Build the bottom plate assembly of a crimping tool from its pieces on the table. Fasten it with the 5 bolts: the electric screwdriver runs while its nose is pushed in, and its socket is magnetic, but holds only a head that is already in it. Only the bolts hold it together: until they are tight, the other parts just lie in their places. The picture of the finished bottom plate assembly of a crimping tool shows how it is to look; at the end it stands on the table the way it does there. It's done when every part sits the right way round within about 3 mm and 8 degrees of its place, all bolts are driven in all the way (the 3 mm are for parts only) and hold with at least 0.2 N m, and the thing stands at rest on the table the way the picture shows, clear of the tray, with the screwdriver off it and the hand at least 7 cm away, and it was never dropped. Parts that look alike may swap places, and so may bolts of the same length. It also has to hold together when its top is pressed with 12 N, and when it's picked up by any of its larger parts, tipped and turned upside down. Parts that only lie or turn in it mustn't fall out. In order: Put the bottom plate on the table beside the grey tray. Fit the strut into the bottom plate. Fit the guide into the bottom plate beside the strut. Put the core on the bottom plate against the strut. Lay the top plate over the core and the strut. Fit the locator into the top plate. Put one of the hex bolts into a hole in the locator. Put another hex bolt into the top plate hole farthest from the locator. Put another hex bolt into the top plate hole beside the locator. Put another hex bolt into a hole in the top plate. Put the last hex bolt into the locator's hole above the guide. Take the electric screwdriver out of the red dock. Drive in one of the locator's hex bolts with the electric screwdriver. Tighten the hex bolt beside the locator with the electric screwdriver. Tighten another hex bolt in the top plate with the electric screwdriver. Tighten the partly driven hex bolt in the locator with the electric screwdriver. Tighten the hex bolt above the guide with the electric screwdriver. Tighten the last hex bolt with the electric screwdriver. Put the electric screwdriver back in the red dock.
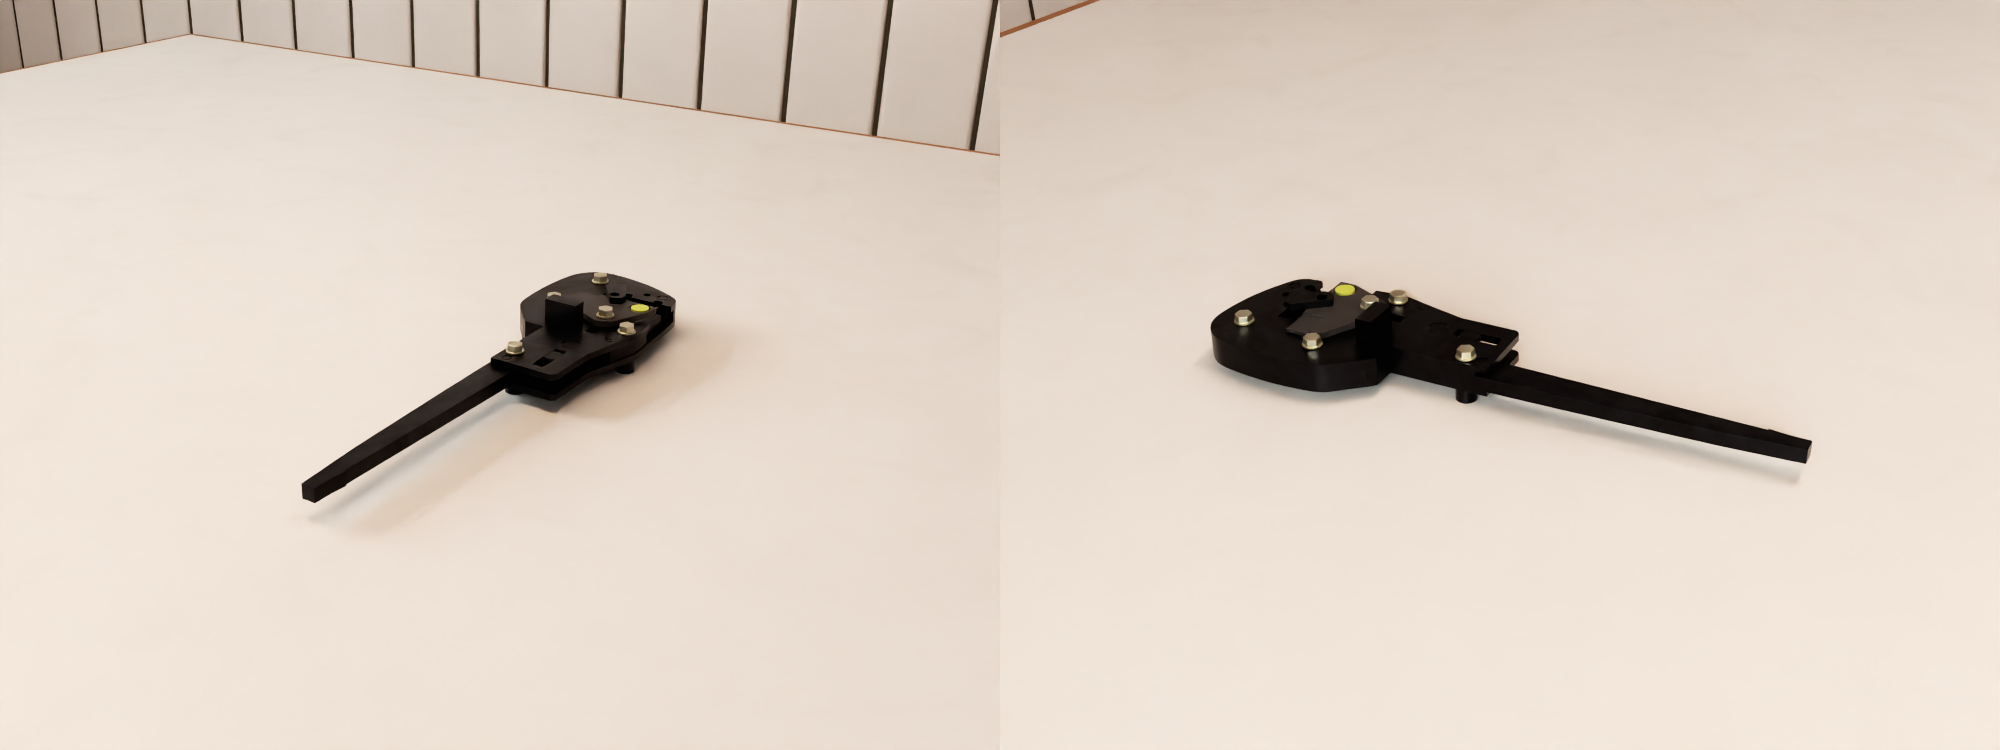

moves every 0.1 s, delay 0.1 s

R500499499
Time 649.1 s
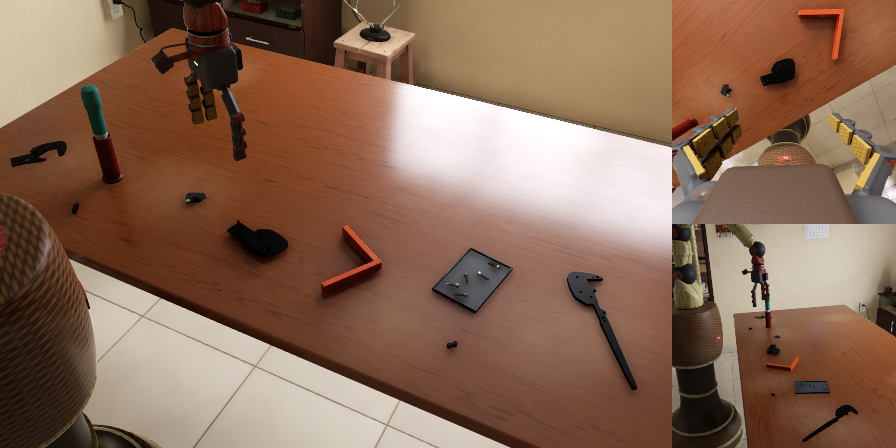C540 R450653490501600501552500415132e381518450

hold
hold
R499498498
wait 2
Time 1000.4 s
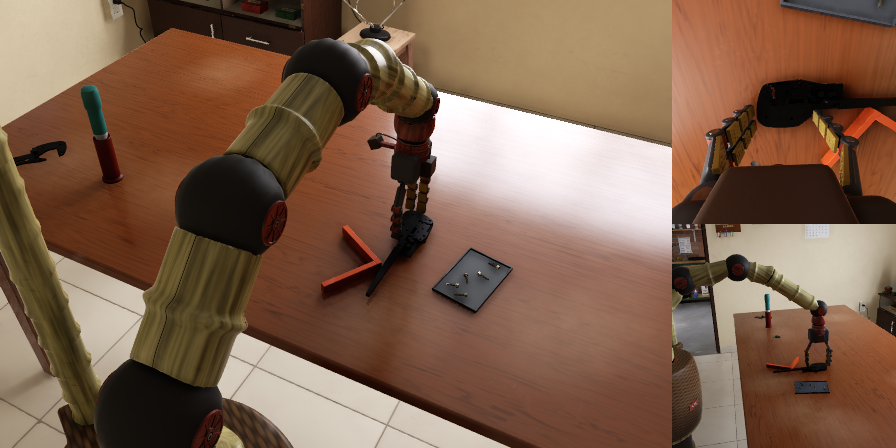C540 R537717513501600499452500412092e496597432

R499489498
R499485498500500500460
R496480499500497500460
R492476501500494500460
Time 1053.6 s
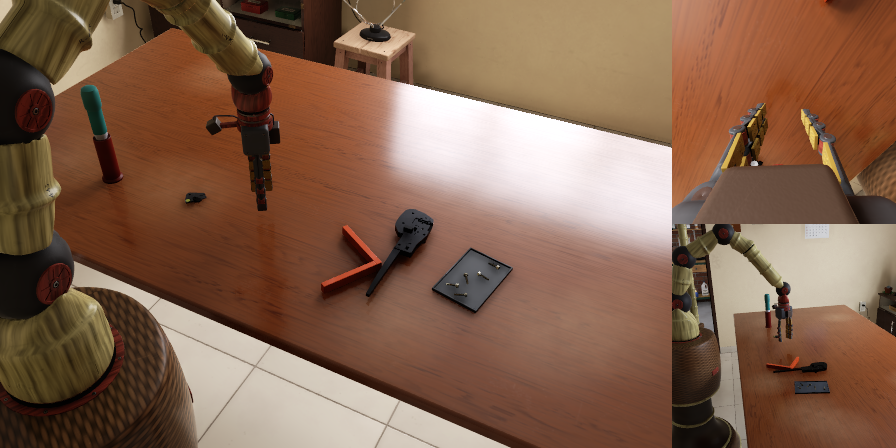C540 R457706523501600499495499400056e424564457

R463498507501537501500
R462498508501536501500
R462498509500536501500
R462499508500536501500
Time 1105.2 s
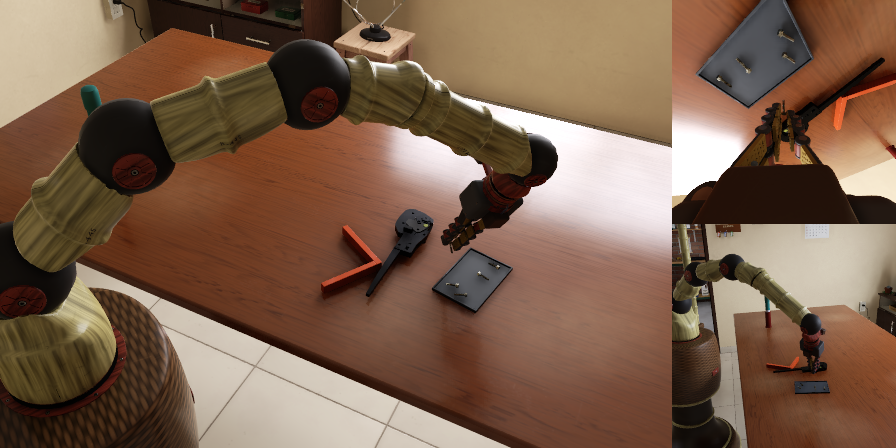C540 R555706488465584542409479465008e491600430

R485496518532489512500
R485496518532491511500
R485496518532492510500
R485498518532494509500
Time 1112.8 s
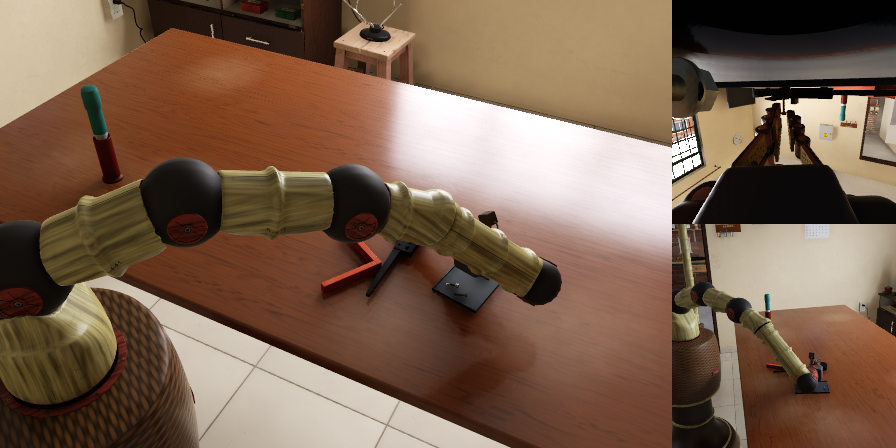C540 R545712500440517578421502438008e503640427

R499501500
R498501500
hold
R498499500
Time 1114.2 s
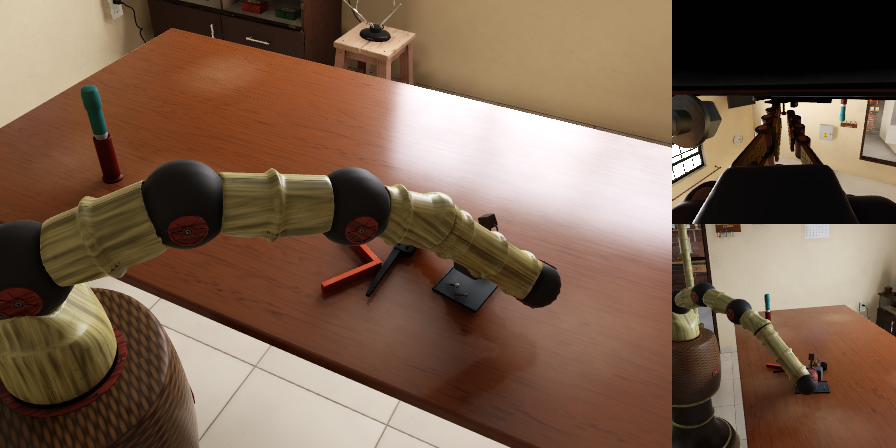C540 R545713500440517578421502438015e503641427

hold
hold
hold
hold
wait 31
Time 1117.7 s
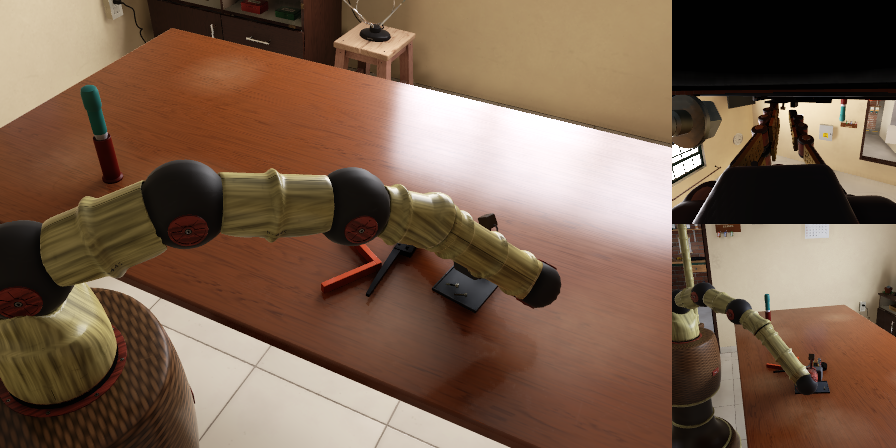C540 R545713500440517578421502438015e503641427

hold
hold
hold
hold
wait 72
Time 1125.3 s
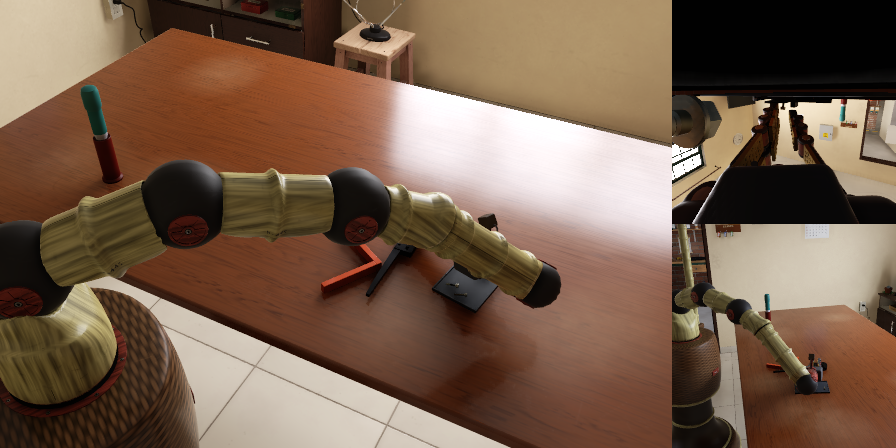C540 R545713500440517578421502438015e503641427

hold
hold
hold
hold
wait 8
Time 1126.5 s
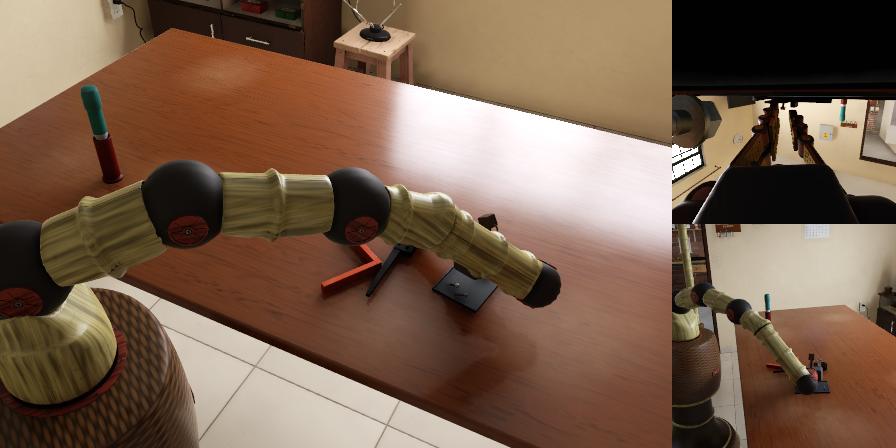C540 R545713500440517578421502438015e503641427

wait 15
R499497498
R501495496
R503492494
R504489493
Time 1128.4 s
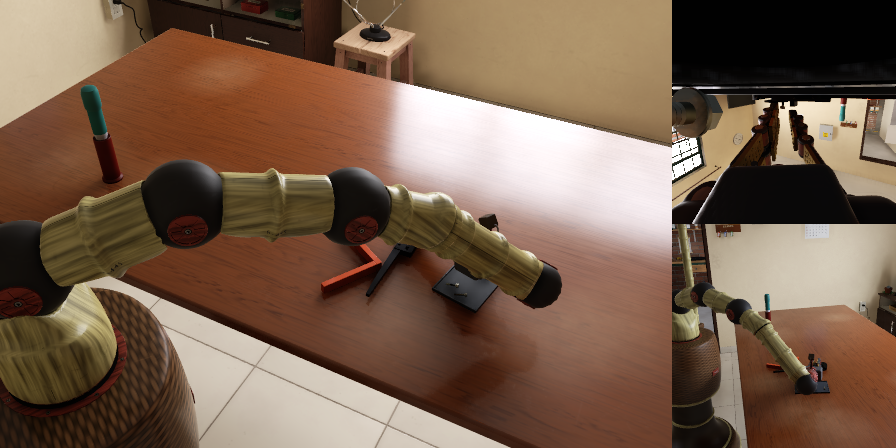C540 R546712499440517578421502438015e503640426

R505485493
R506483491498500498503
R508482489494499494500
R511485487490499489500
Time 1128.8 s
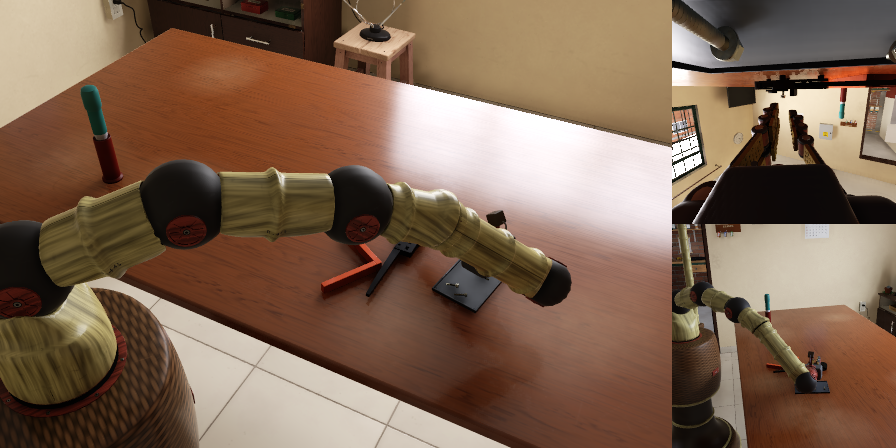C540 R549707496440520577421502438015e503635424

R513492486485499484500
R516498483480499480495
R519500481476498477500
R521501479475497475500
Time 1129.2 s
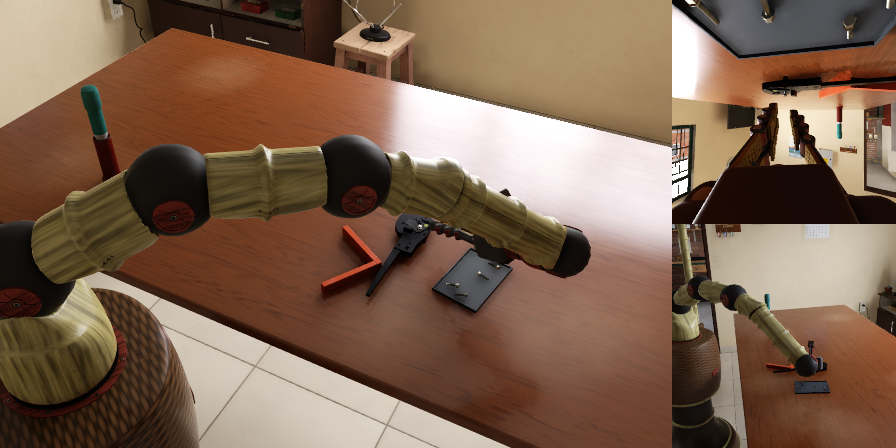C540 R555704490447550569423506436018e500618423

R522502479475496475505
R522502479474496476500
R522502479473496476500
R522502479473496475500
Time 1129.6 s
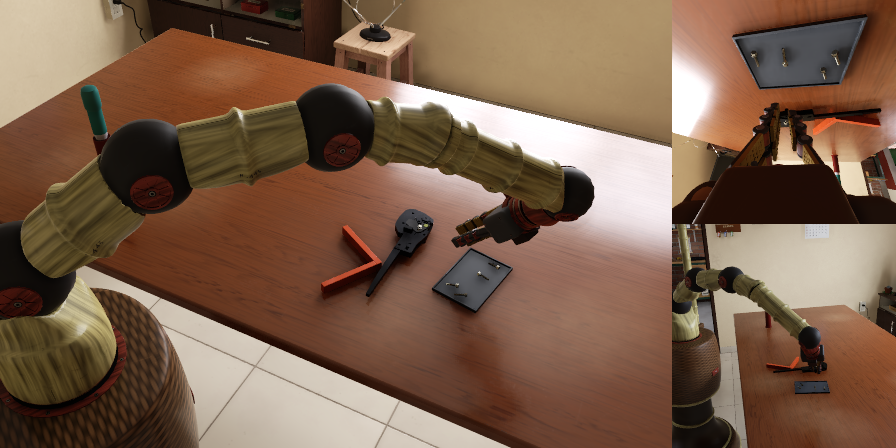C540 R564706481467585542429507430013e493603427

R520502479474496477500
R518502481476497480500
R515502485480497483500
R510503490485497488500
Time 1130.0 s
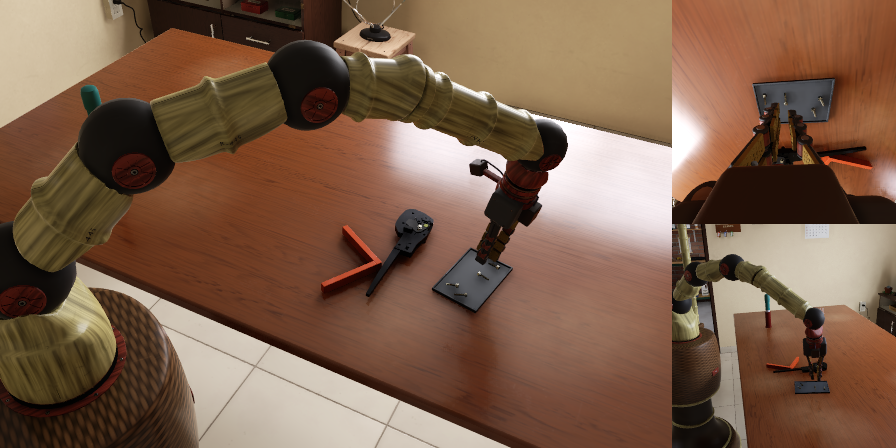C540 R572707473494599509434503425013e486595434

R505503494491498493500
R501502497496500497500
hold
R499499499499500499500
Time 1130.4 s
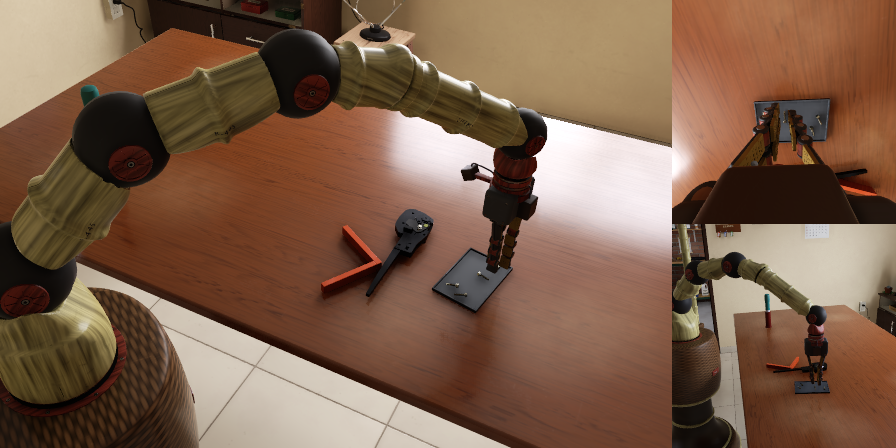C540 R575708471503600498436501424013e485595436

hold
R498499500500500500500
hold
hold
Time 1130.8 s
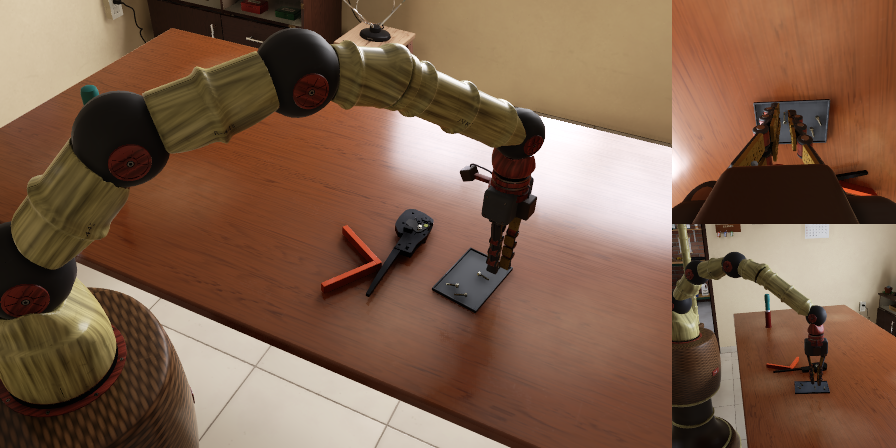C540 R574709471503600498436500423013e485595436

hold
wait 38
R497500501
R493503504
R488508508
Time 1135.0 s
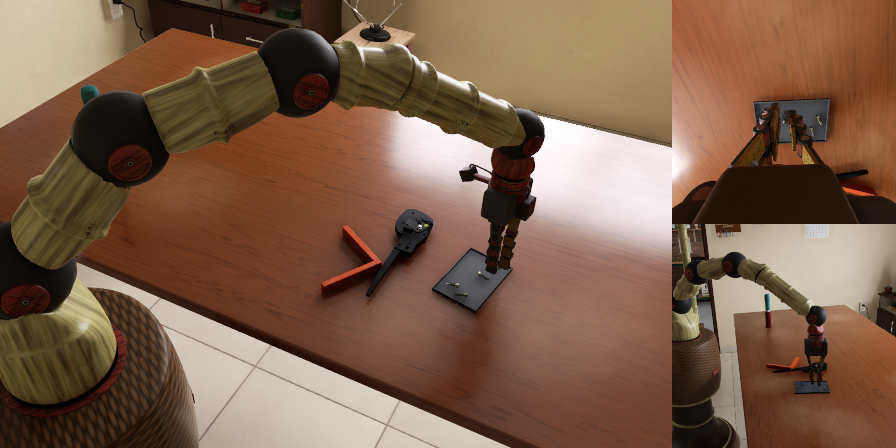C540 R573710472503600498436500424013e485595436

R485511511500499500500
R486513511
R489512508
R494510504
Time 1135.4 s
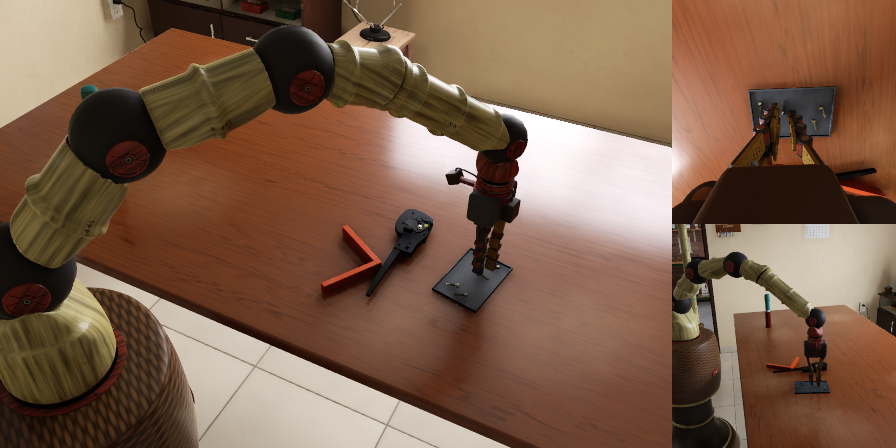C540 R568715476503600498436500423013e483596439

R497507501
R499504500
R499502500
R499501499
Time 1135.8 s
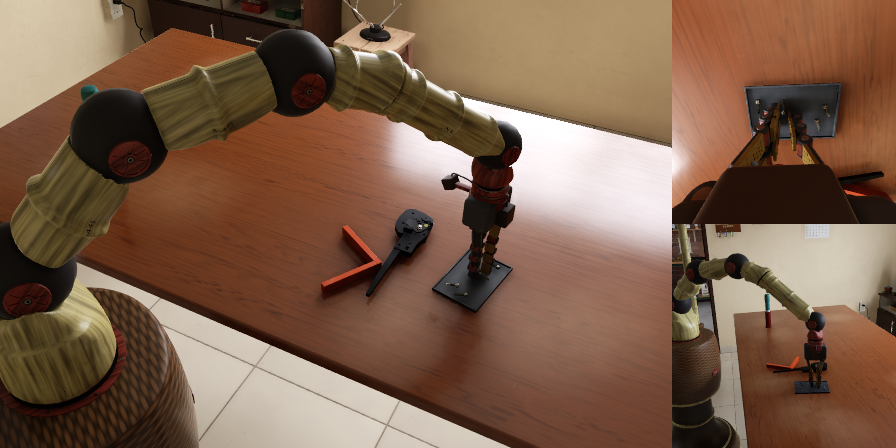C540 R568718477503600498436500423013e484597440

R499500499
hold
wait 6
R499499499500500500493
hold
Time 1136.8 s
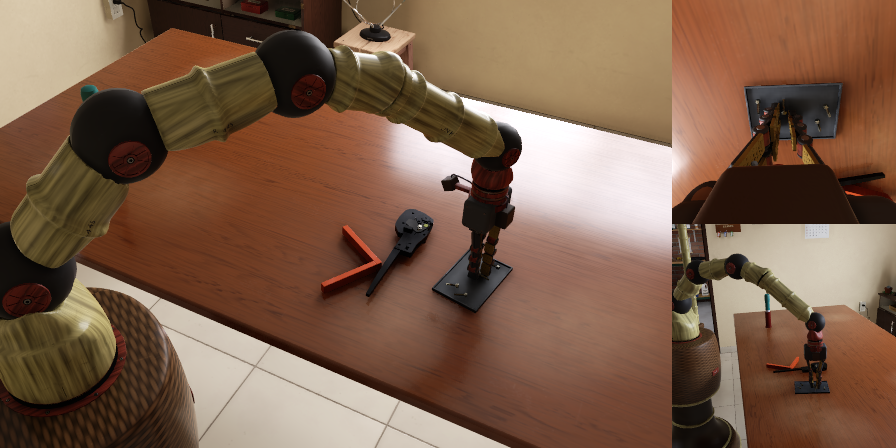C540 R568718477503600498436500423013e484597440

hold
hold
hold
hold
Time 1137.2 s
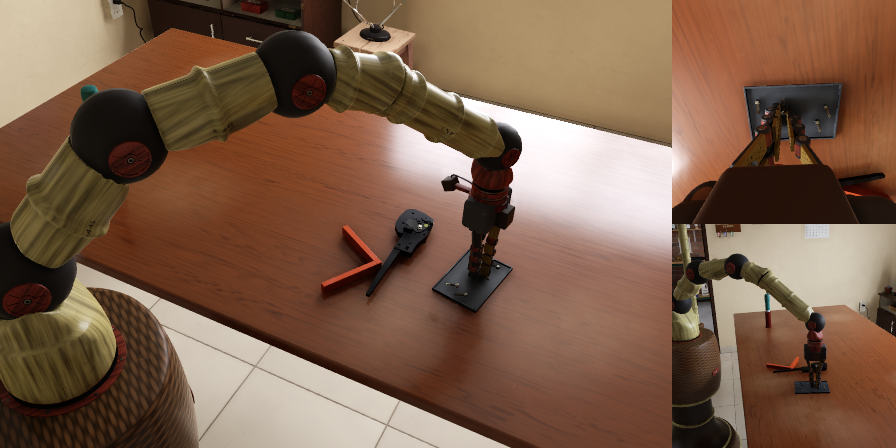C540 R568718477503600498436500423008e484597440

R499499500500500500497
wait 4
R499499499
hold
R499497499
R499495499
R500490499
R500485499
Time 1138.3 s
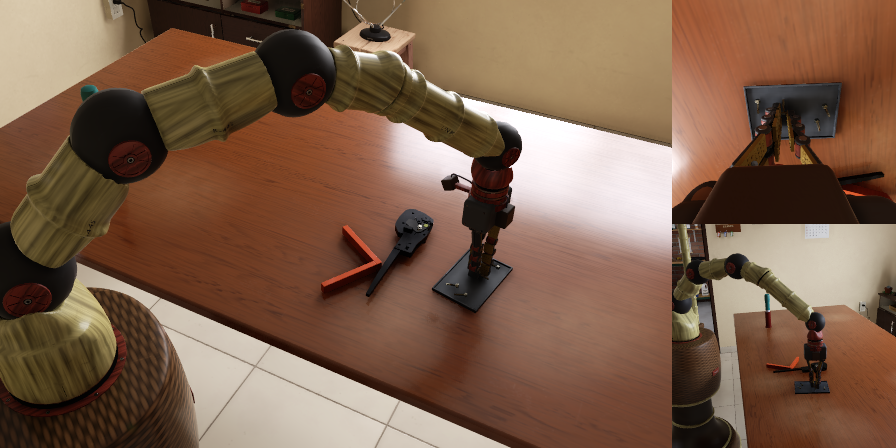C540 R568717477503600498436500423008e483596439

R500484499
R499488499
R499493500
hold
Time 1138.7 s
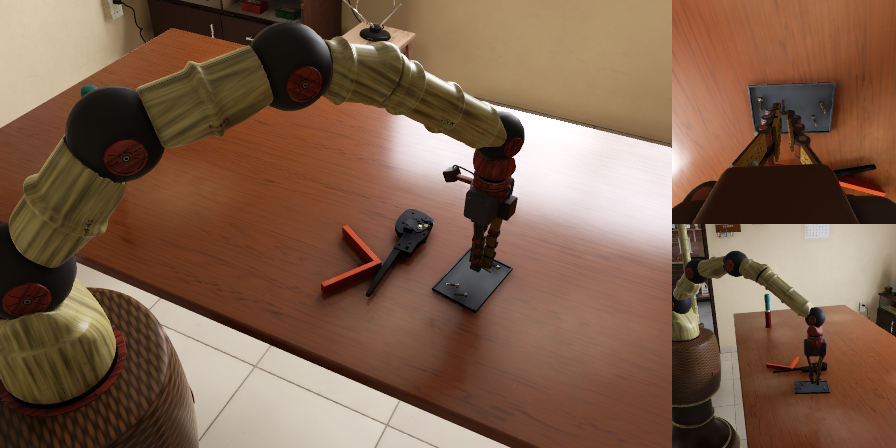C540 R568713477503600498436500423008e483594439

hold
hold
hold
hold
hold
hold
hold
R499498499
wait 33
R499495499
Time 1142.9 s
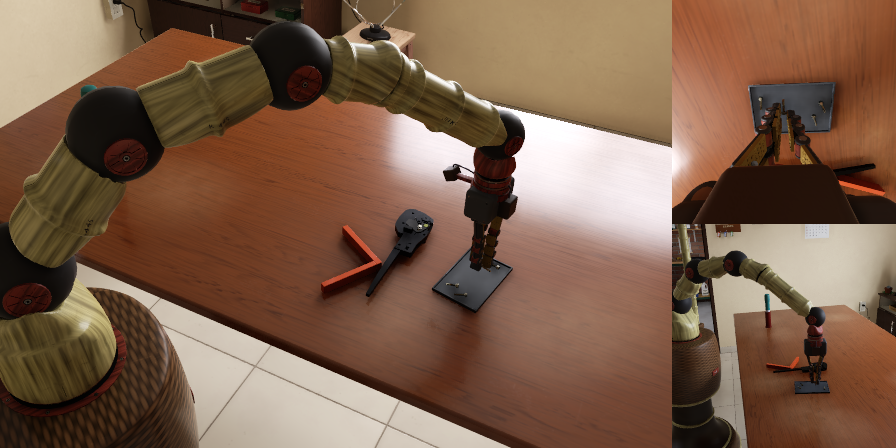C540 R568712477503600498436500423008e483594439

R498491500
R496486501504502500500
R491486503509505500500
R484488504517509502500
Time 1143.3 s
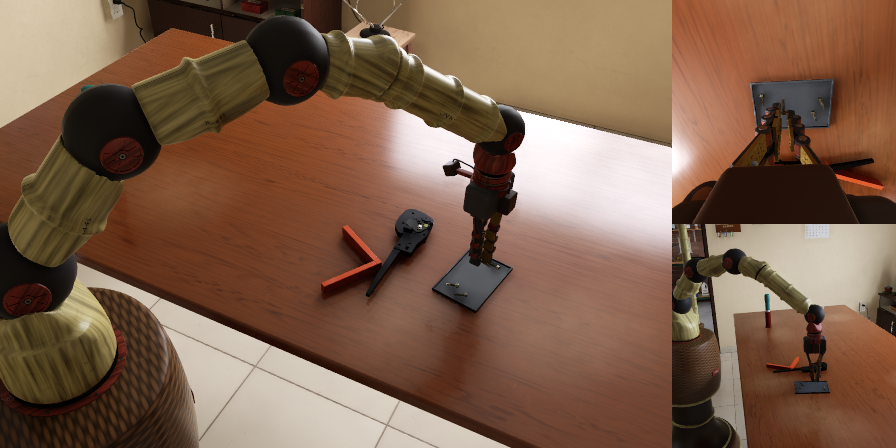C540 R566708478503600503434505425008e480590437

R478492506523513504500
R475495508528516506500
R472497510531517508500e494497472
R471497510532517510500
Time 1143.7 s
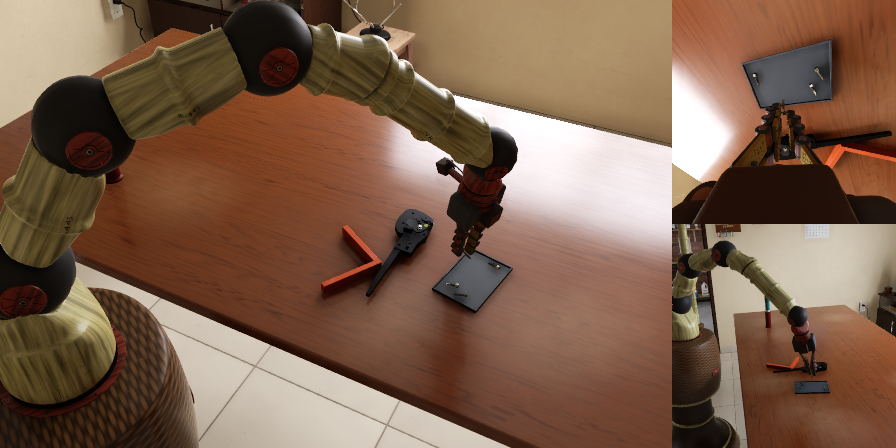C540 R557707481501592539419523446008e476583426

R471497509532516512500
R472495510533514514500
R471497510533513515500
R472498510532512517500
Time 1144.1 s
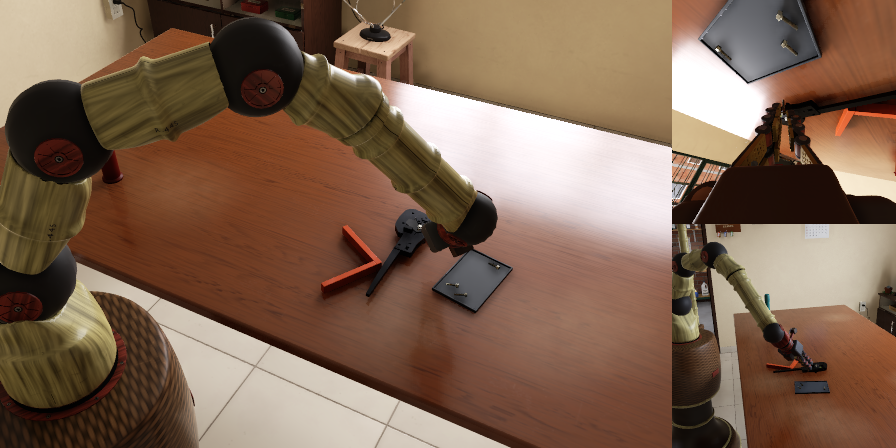C540 R545706485498566575406524476008e475586417

R472497509532510518500
R473498509530507517500
R476500507527506516500e515542496
R481503506521504513500
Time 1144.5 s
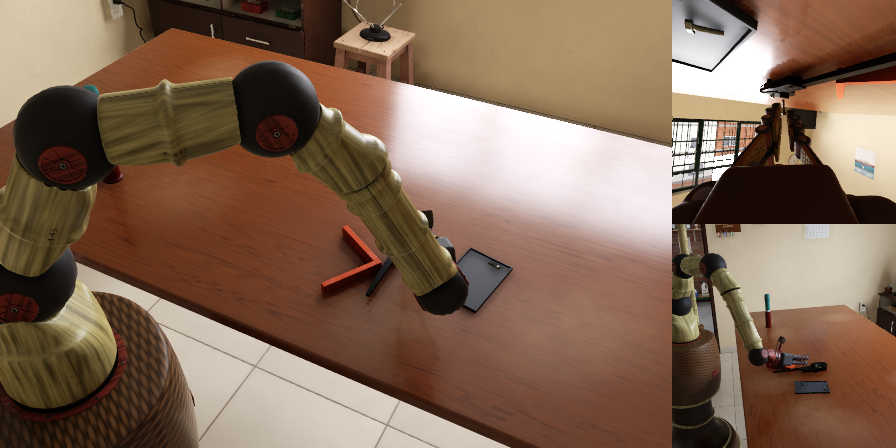C540 R535706488497531595400507494008e480599414

R486508503515502509500
R493505502
R496507501503500501500
hold
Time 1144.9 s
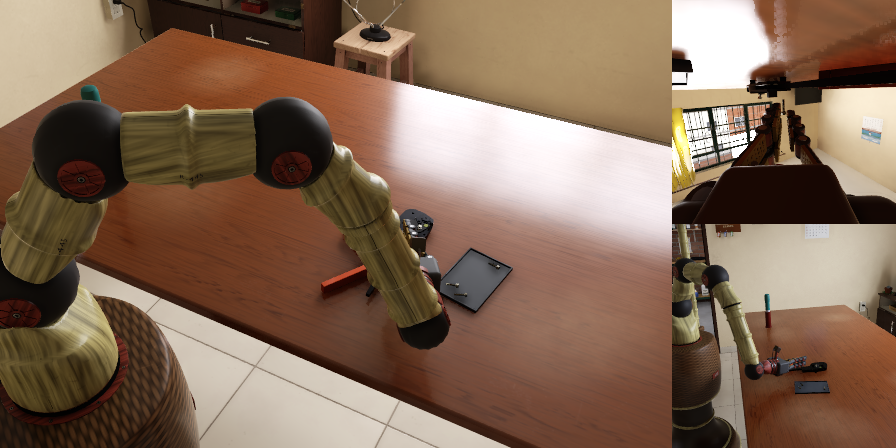C540 R532709489497518598400500497008e483607414

R498501500
hold
hold
hold
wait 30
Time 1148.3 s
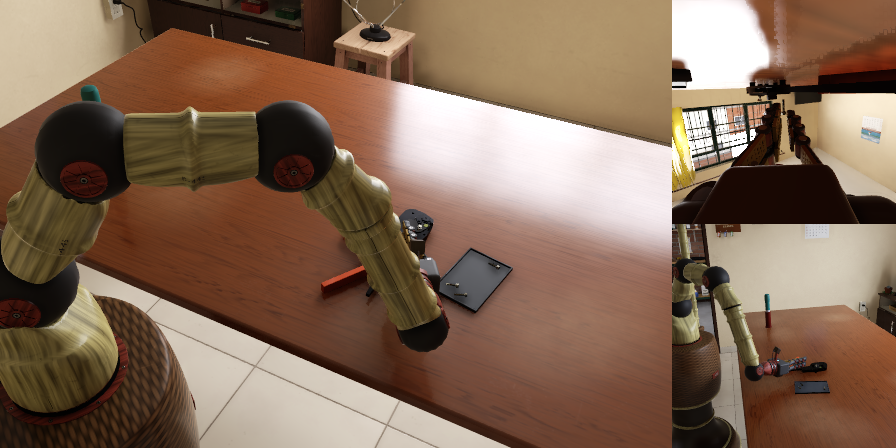C540 R531710489497517598400499497008e484608414

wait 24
R499500500
R499502500501499501500
R499503500
R499502500
R499501500
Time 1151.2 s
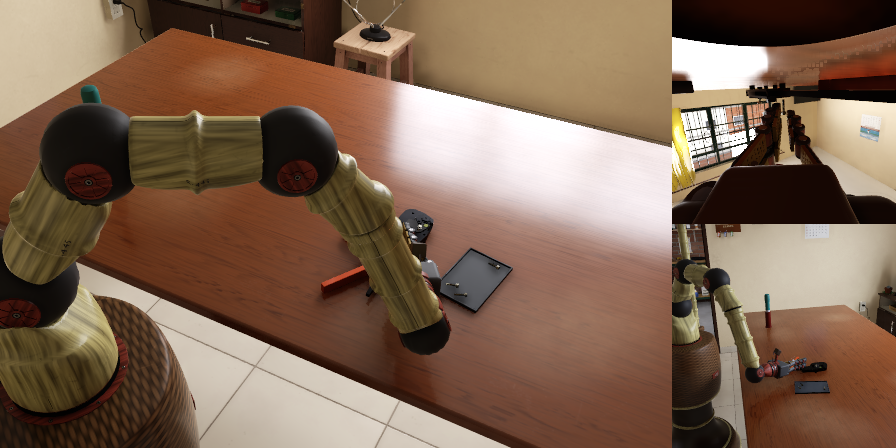C540 R531712489496516599400498496008e485610414

hold
R499500500
R499500500
R499501500
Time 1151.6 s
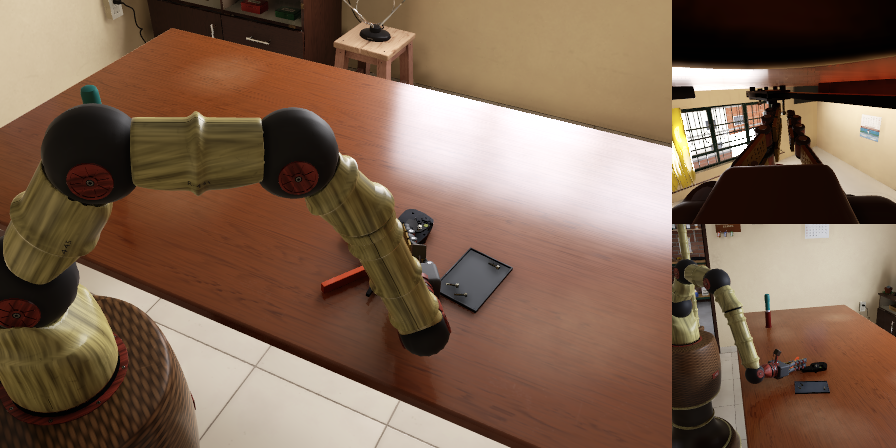C540 R531712489496516599400498496008e485610414

R499502500
hold
hold
hold
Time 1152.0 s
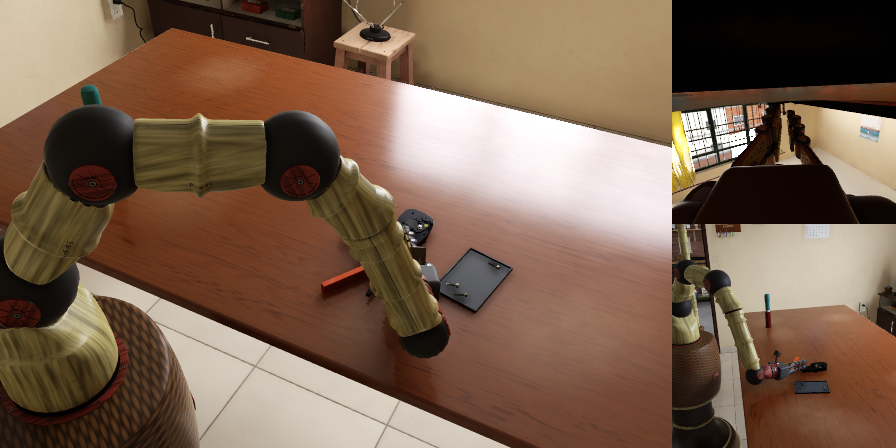C540 R531713489496516599400498496008e485611414

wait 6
R499498500500500499507
hold
R499499500500500500500
hold
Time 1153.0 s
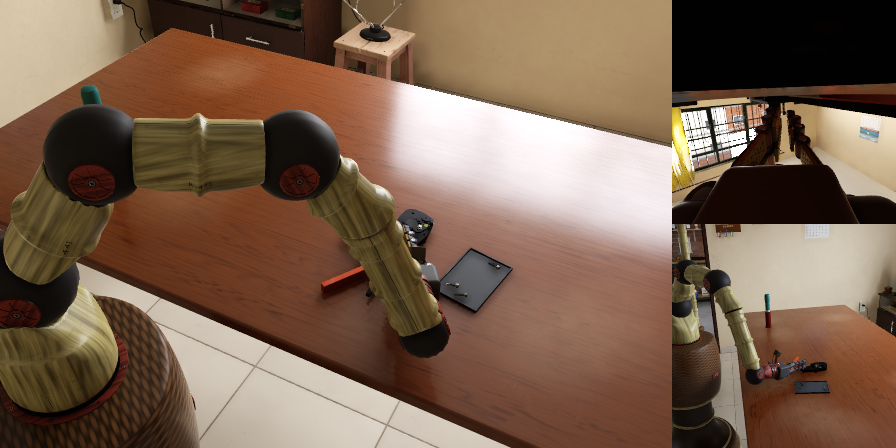C540 R531713489496516599400499496009e485611414

hold
hold
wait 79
R499497499
R499497498
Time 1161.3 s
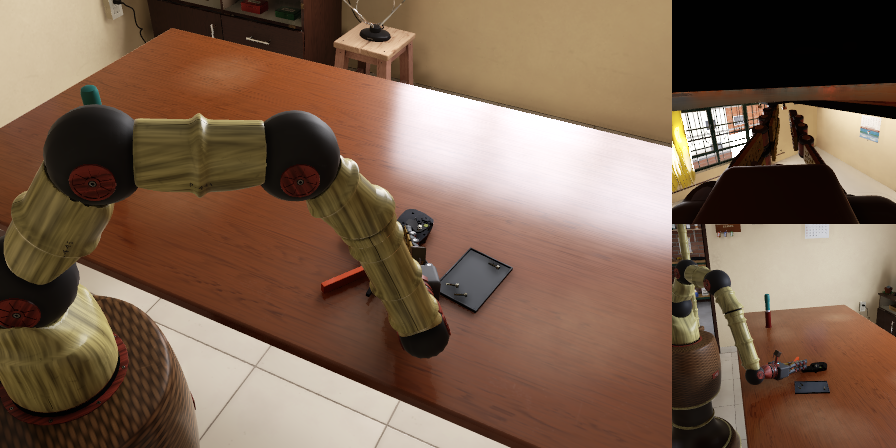C540 R531713489496516599400499496015e485611414

R499494495
R499492492
R499487490
R499484490500500499500
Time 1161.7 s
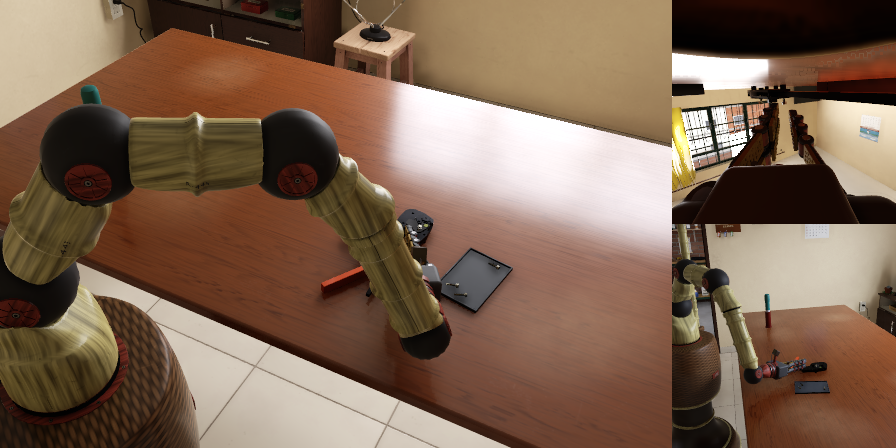C540 R531711486496516599400499496015e484609412

R501481491498499495500
R502483493496498490500
R503488495493496483500
R504494496490494476500
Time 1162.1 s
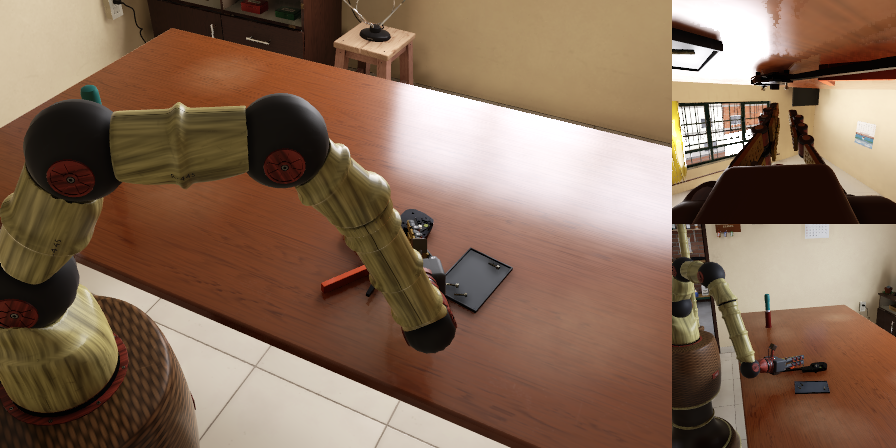C540 R532705483496522597401512493015e481601410

R507497497488491471500
R507499497487489469500
R507500497486488468500
R506500497486487469500
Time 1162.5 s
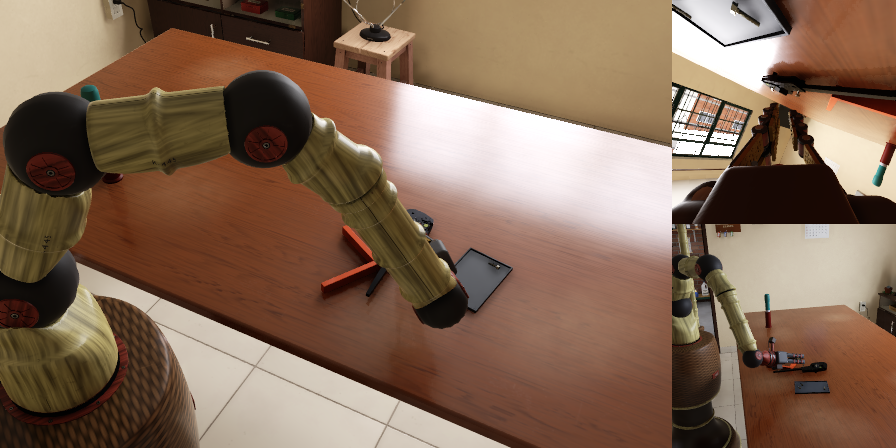C540 R536705482496541591417550474015e476594411

R507500497486485470500
R507500497486483471500
R507500497486481472500
R507500497486480473500
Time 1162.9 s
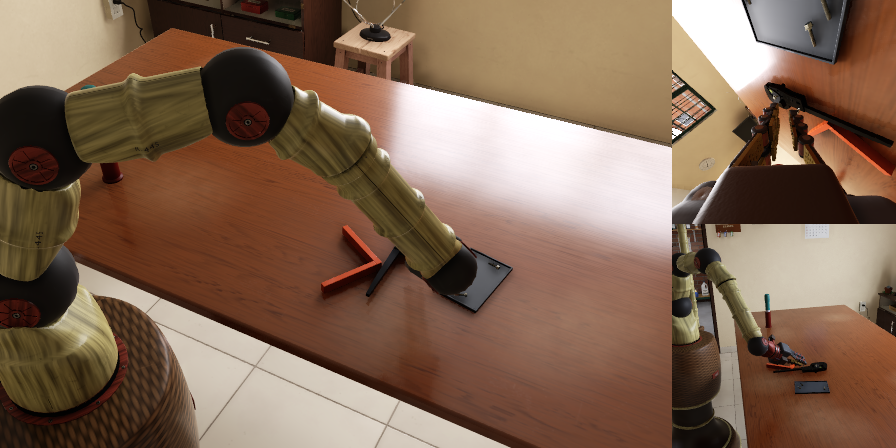C540 R539706480497559580453570447015e471589413

R507500497486479474500
R507499497486478475500
R506500496485476477500
R507499496485475478500
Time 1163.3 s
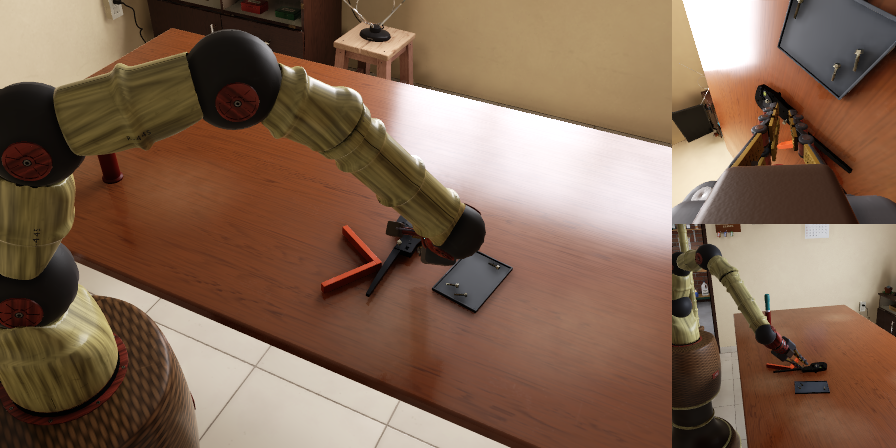C540 R543706479497575566499566425015e468586416

R507499496486474479500
R507499496486473480500
R507499496486472482500
R507499496485471484500
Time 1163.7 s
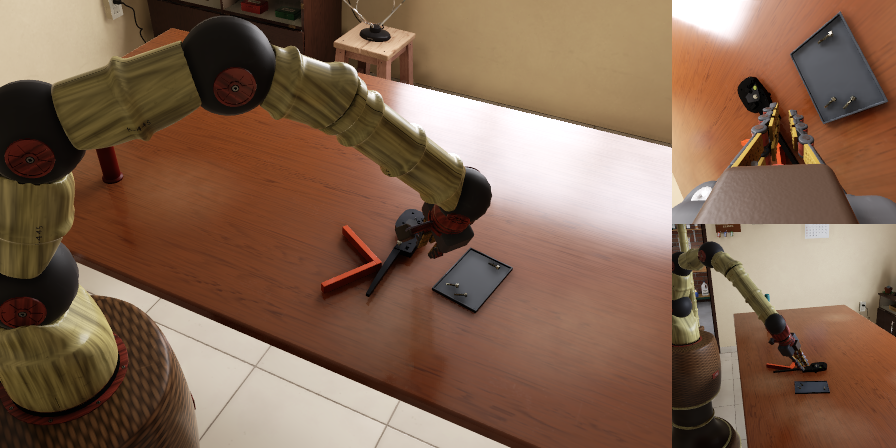C540 R546706477498587549546544423015e467584421

R508500496485471485500
R507500497485470487500
R506500496486469489500
R507499496486468490500
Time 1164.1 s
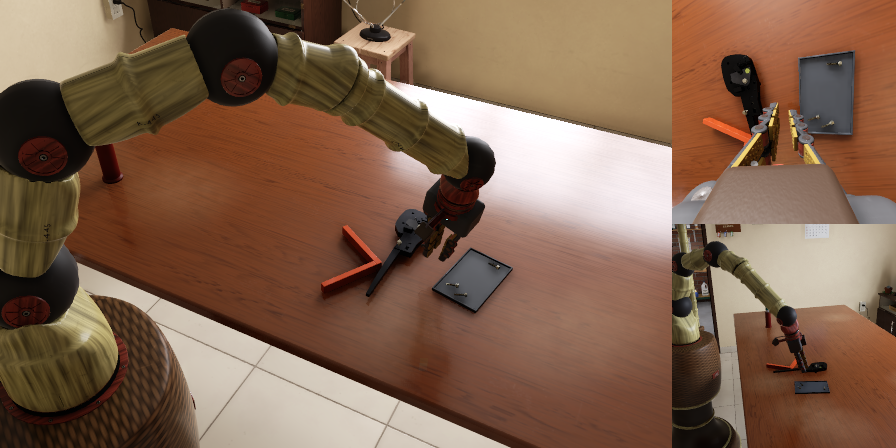C540 R550706477499596529582518446015e468585426

R506500495485468492500
R507499497485469493500
R506501496487472496500
R504502497489476498500
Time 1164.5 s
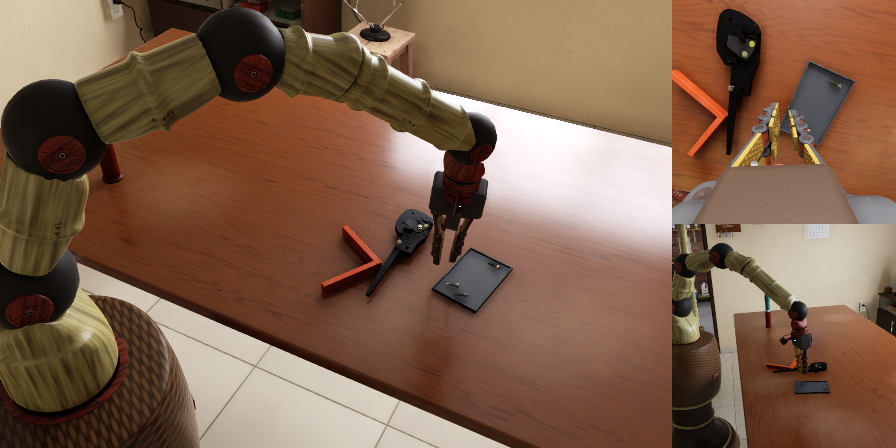C540 R554707476499600509599502485015e469587432

R502503497492483499500
R501502498495491499500
R500501498498496499500
hold
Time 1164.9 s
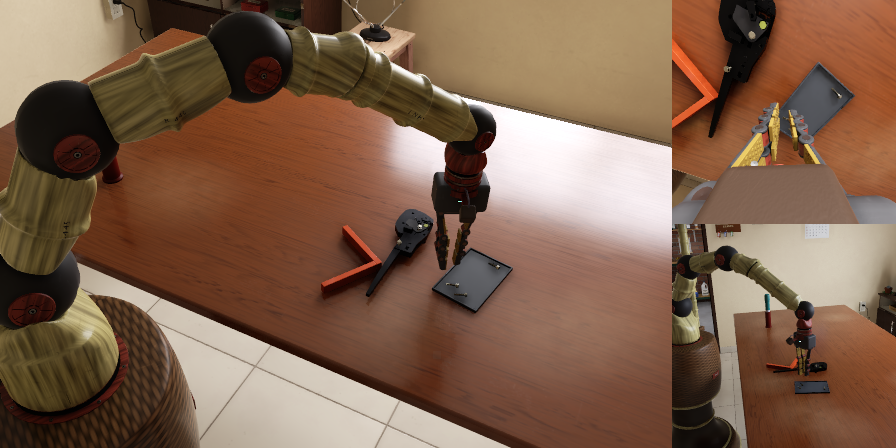C540 R555708475500600501600500502015e471589435

hold
hold
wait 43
R499500497
R500501493500499500500
